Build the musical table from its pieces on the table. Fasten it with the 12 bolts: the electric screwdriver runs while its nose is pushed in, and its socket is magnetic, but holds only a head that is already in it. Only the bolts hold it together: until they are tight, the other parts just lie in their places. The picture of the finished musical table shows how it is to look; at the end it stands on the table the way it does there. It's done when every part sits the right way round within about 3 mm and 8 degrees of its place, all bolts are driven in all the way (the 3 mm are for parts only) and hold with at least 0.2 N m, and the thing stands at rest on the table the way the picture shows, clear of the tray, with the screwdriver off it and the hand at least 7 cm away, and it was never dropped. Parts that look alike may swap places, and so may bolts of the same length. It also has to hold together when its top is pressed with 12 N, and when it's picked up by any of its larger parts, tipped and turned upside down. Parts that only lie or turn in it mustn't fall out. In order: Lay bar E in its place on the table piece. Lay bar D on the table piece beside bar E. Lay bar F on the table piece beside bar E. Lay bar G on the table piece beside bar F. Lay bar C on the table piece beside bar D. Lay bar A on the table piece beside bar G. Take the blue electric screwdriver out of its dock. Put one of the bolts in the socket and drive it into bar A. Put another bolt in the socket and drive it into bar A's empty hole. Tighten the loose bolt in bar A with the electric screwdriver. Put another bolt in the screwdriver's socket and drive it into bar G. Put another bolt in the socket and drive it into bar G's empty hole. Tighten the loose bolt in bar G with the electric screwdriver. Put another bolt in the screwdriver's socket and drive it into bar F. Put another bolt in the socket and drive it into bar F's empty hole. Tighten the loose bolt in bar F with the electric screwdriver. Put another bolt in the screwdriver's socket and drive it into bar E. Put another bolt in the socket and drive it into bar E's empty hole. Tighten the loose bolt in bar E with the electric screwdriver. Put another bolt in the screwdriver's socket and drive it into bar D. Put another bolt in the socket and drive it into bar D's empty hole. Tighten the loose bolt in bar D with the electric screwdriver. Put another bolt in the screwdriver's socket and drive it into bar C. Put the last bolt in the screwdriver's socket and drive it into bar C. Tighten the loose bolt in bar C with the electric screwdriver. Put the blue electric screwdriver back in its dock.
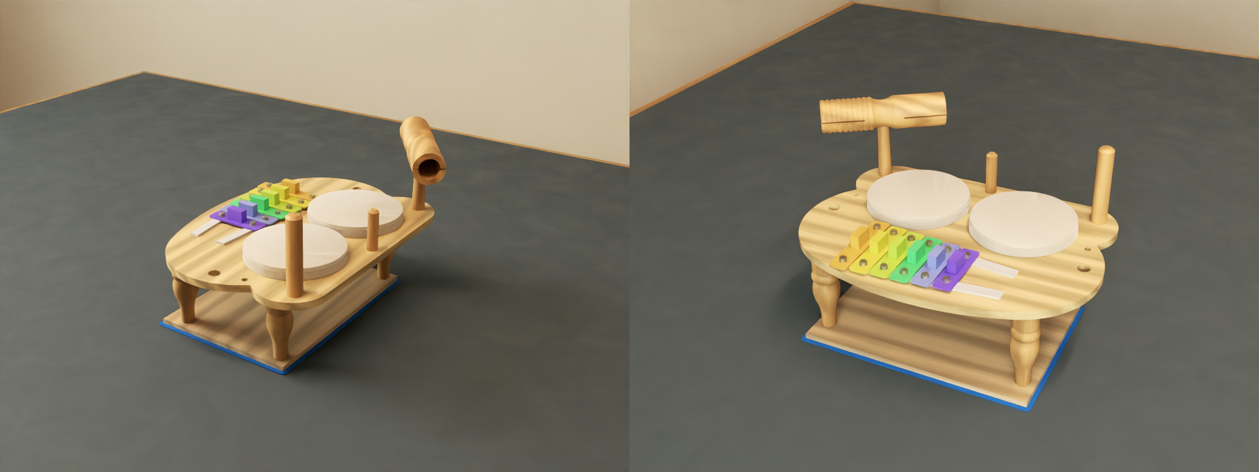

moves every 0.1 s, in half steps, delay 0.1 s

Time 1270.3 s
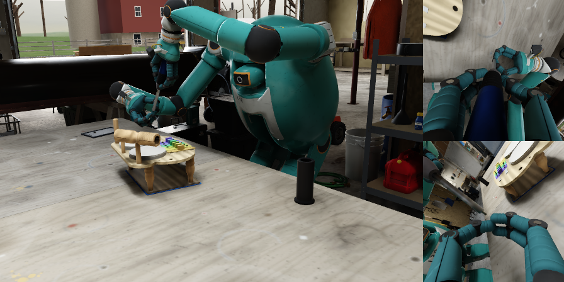C516 R450568570564530430437573474000t500495628i512504629m488504630e462575660 L459537559472590534432456559017t500518645i512482646m488486647e532508497

hold
hold
hold
hold
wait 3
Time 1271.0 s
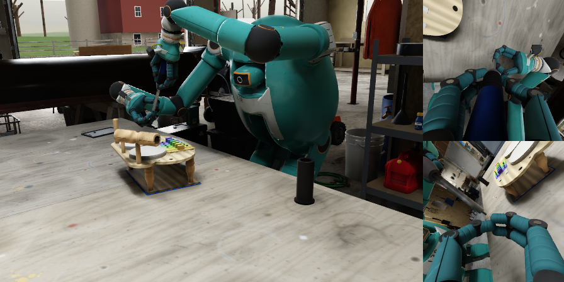C516 R450568570564530430437573474000t500495628i512504629m488504630e462575660 L459537559472590534432456559017t500518645i512482646m488486647e532508497

hold
hold
hold
hold
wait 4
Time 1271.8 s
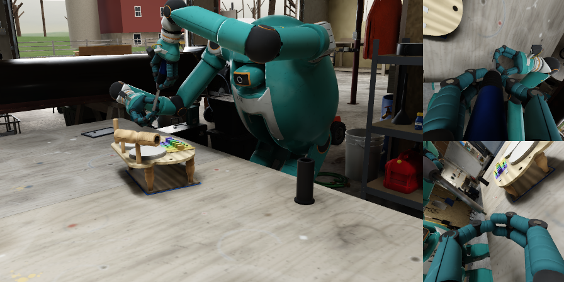C516 R450568570564530430437573474000t500495628i512504629m488504630e462575660 L459537559472590534432456559017t500518645i512482646m488486647e532508497

hold
hold
hold
hold
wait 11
